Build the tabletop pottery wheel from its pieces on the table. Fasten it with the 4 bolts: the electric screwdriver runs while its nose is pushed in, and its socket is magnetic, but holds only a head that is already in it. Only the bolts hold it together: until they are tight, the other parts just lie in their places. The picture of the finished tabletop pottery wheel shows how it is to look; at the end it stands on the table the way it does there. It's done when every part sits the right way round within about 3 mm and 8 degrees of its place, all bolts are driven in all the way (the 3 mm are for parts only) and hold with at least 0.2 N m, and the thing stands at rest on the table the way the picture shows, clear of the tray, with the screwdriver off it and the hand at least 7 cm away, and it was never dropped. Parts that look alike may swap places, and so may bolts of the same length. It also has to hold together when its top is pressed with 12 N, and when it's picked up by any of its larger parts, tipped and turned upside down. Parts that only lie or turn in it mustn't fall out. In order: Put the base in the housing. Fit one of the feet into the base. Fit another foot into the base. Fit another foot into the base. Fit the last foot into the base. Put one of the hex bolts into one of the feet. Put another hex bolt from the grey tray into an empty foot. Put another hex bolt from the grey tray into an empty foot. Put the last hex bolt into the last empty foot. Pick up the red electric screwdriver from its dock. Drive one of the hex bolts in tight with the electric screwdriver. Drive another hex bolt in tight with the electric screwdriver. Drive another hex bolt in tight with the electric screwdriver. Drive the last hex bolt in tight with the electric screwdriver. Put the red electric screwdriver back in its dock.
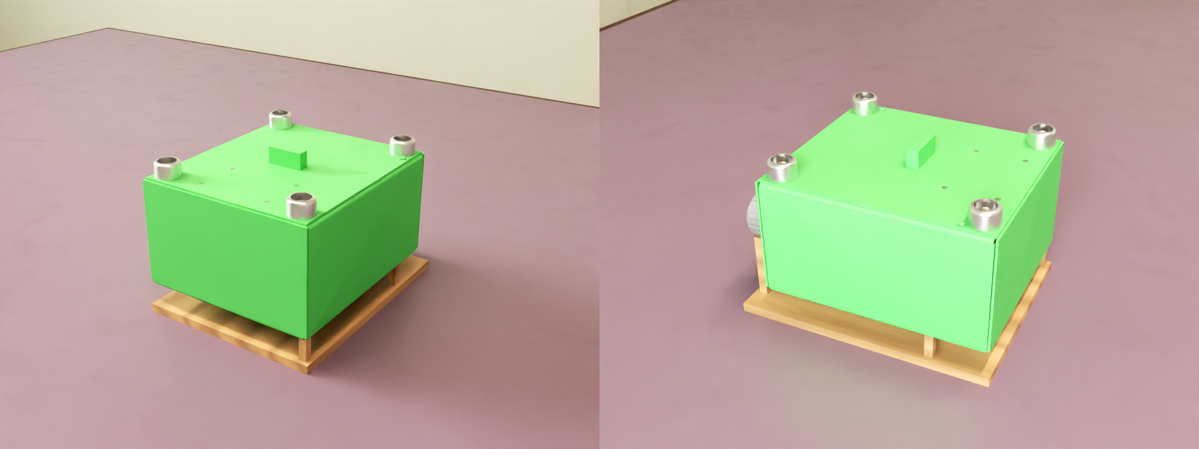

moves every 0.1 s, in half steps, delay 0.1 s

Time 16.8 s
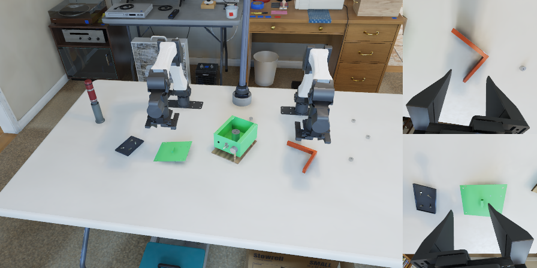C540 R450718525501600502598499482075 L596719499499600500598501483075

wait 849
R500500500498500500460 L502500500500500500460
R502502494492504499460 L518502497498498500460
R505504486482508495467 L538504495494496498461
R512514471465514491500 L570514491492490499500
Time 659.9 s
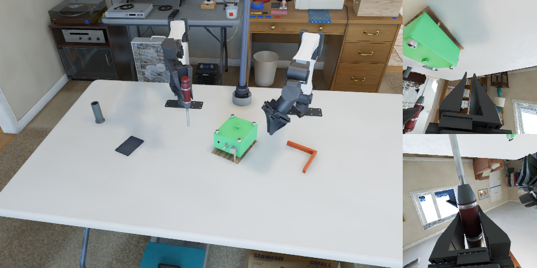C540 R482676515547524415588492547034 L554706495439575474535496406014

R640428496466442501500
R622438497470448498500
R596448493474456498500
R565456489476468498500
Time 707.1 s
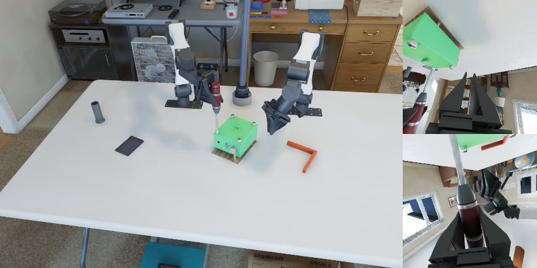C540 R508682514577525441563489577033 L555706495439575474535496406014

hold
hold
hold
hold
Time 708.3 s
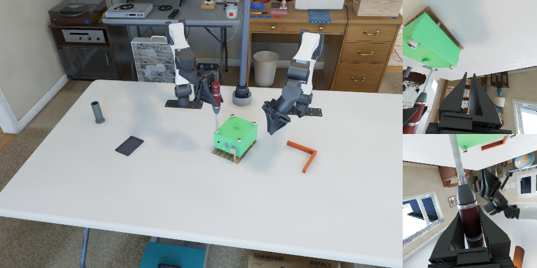C540 R508682514577525441563489577033 L555706495439575474535496406014

hold
hold
hold
hold
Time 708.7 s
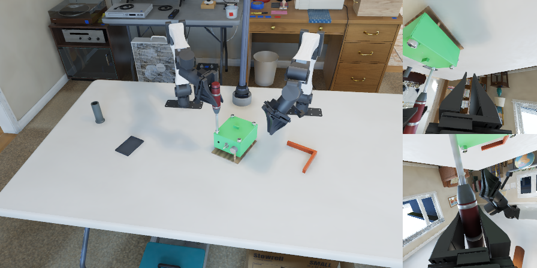C540 R508682514577525441563489577033 L555706495439575474535496406014

hold
hold
hold
hold
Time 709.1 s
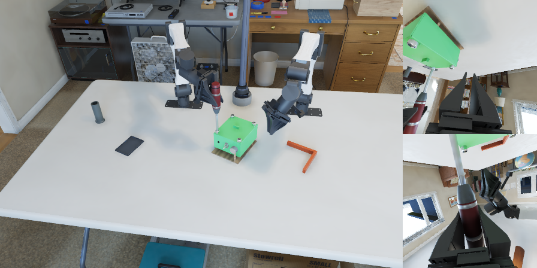C540 R508682514577525441563489577033 L555706495439575474535496406014

hold
hold
hold
hold
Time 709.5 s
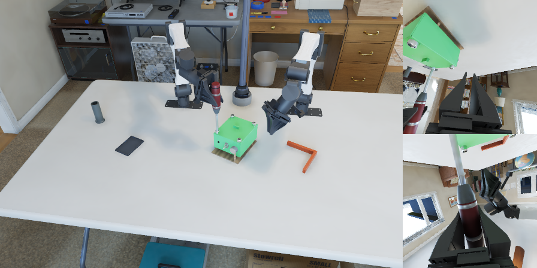C540 R508682514577525441563489577033 L555706495439575474535496406014

hold
hold
hold
hold
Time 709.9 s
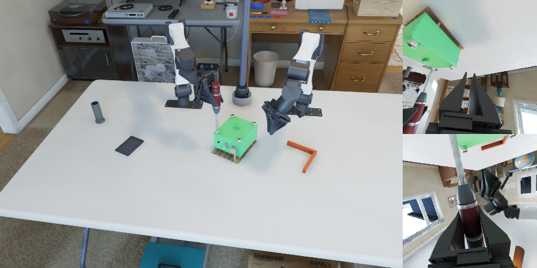C540 R508682514577525441563489577033 L555706495439575474535496406014

hold
hold
hold
hold
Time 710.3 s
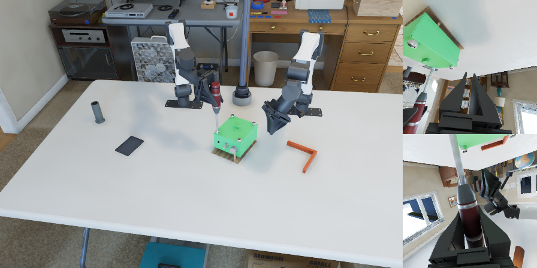C540 R508682514577525441563489577033 L555706495439575474535496406014

hold
hold
hold
hold
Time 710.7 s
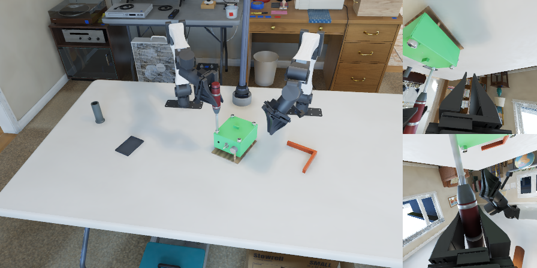C540 R508682514577525441563489577033 L555706495439575474535496406014

hold
hold
hold
hold
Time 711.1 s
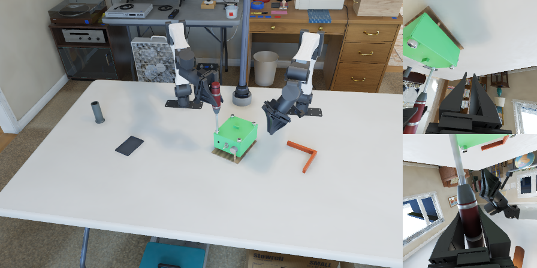C540 R508682514577525441563489577033 L555706495439575474535496406014

hold
hold
hold
hold
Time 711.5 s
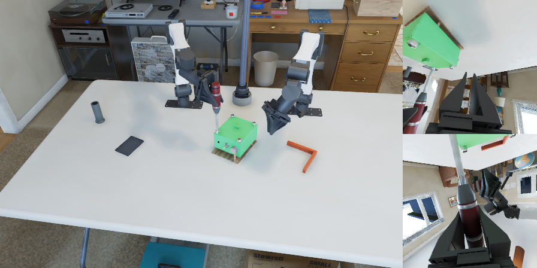C540 R508682514577525441563489577033 L555706495439575474535496406014

hold
hold
R505456492
R506458496
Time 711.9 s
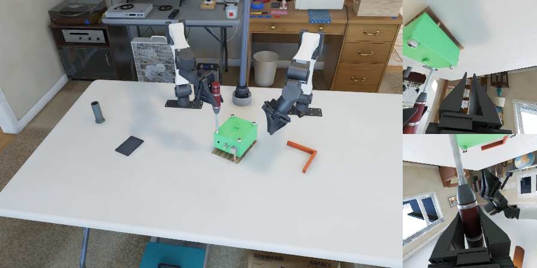C540 R508682514577525441563489577033 L555706495439575474535496406014

R504460498
R504462498
R504464498486498495500
hold
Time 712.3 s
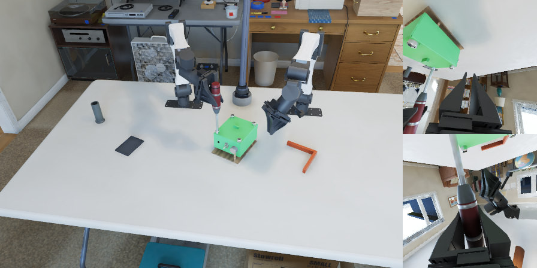C540 R508682514577525441563489577033 L555706495439575474535496406014

R504470498488498495500
R502488500496498496500
R500512504506498500500
R499540512518500501500
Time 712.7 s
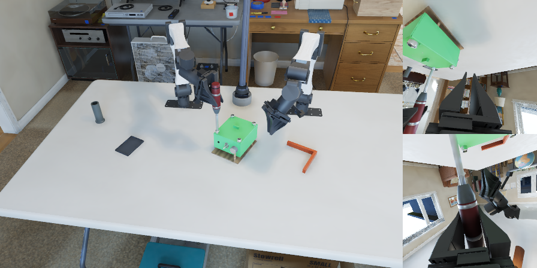C540 R508682514577525441563489577033 L555706495439575474535496406014

R496568520532500504500
R494594529542502505500
R495616536553502506500
R493634545561504507500
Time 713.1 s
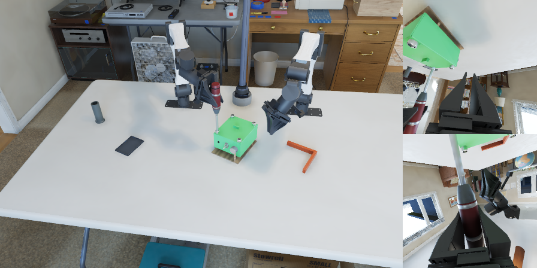C540 R508683514576526441563488577033 L555706495439575474535496406014

R490646551567504509500
R488648553
hold
R490646555
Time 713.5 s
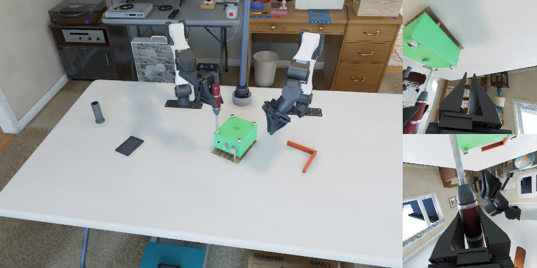C540 R508684513576527441564488576033 L555706495439575474535496406014

R490646553
hold
R490646553
hold
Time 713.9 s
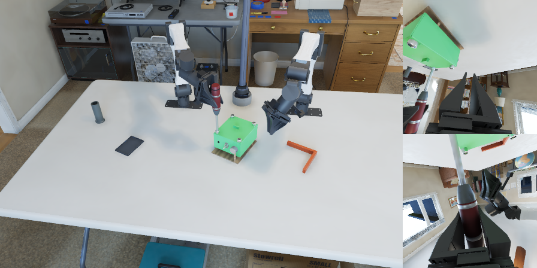C540 R508685513576527441563488576033 L555706495439575474535496406014

hold
R492646551
hold
R490646551
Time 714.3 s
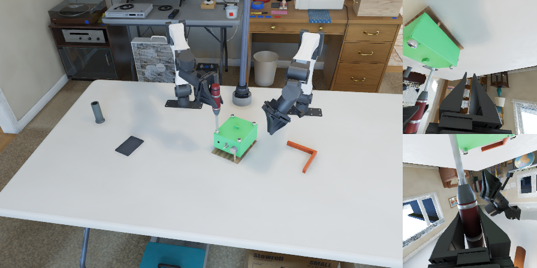C540 R508685513576527441563487576033 L555706495439575474535496406014

hold
hold
hold
R490646551565504509500
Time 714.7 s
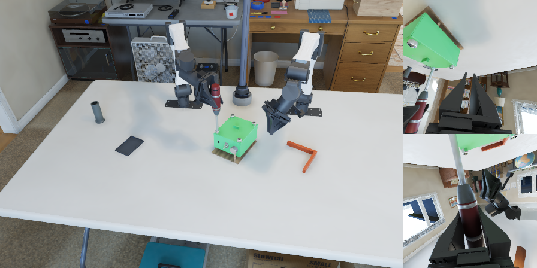C540 R508685513576527441563487576033 L555706495439575474535496406014

hold
hold
hold
hold
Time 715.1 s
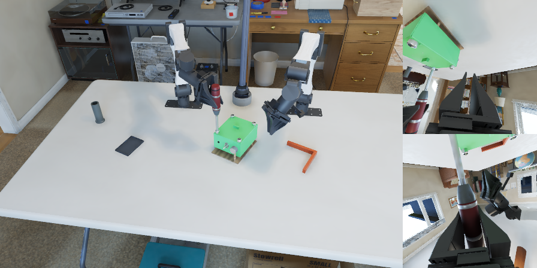C540 R508685513576527441563487576033 L555706495439575474535496406014

hold
hold
hold
hold
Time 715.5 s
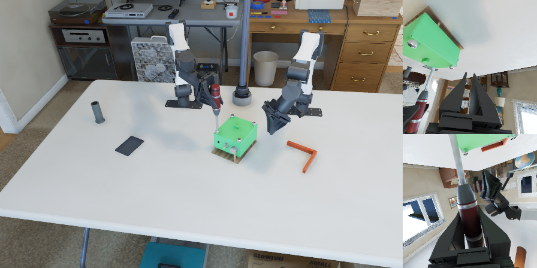C540 R508685513576527441563487576033 L555706495439575474535496406014

hold
hold
hold
hold
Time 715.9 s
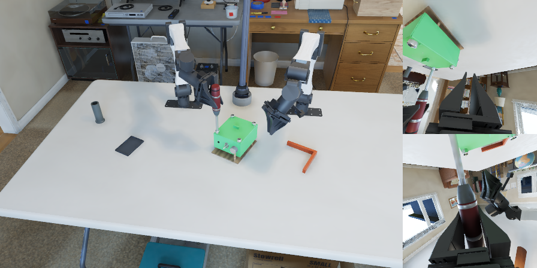C540 R508685513576527441563487576033 L555706495439575474535496406014

hold
hold
hold
hold
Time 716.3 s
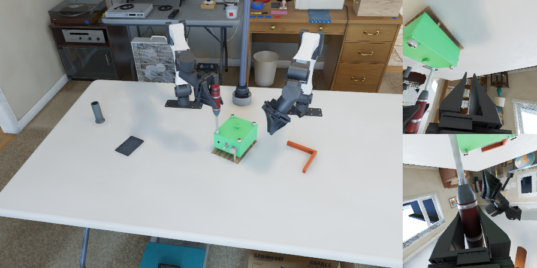C540 R508685513576527441563487576033 L555706495439575474535496406014

R490644551
hold
hold
hold
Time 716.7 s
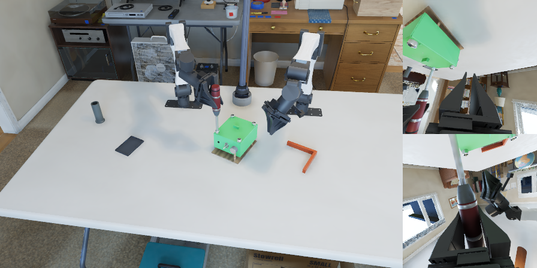C540 R508685513576527441563487576033 L555706495439575474535496406014

hold
hold
hold
hold
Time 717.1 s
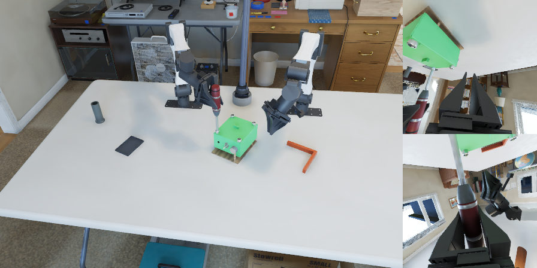C540 R508686513576527441563487576033 L555706495439575474535496406014

R490642553
hold
hold
hold
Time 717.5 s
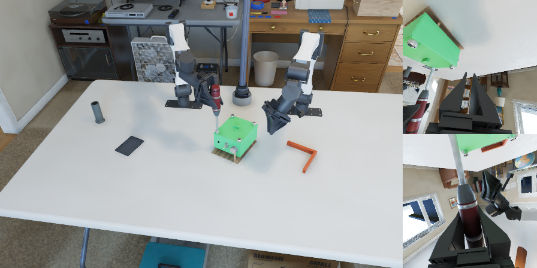C540 R508686513576527441563487576033 L555706495439575474535496406014

R490642551
R490642551565506509500
hold
R488642549
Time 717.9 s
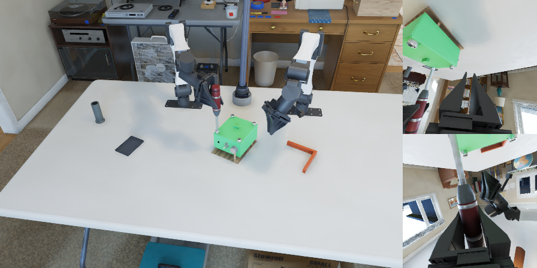C540 R508686514577527442562487577033 L555706495439575474535496406014

hold
hold
hold
hold
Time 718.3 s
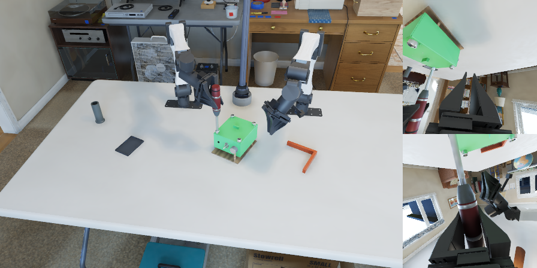C540 R508686513577527442563487577033 L555706495439575474535496406014

hold
hold
hold
hold
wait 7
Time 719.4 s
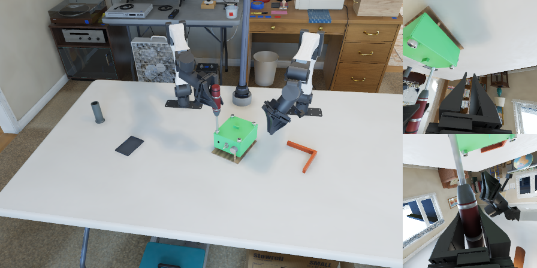C540 R508686513577527442563487577033 L555706495439575474535496406014

hold
hold
hold
hold
hold
hold
hold
hold
hold
L500494500498500502500
hold
L498494500
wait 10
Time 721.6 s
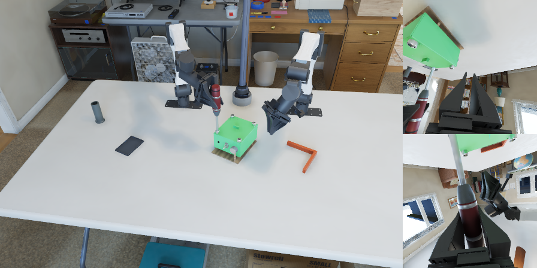C540 R508686513577527442563487577033 L555706495439575474535496406014

hold
hold
hold
hold
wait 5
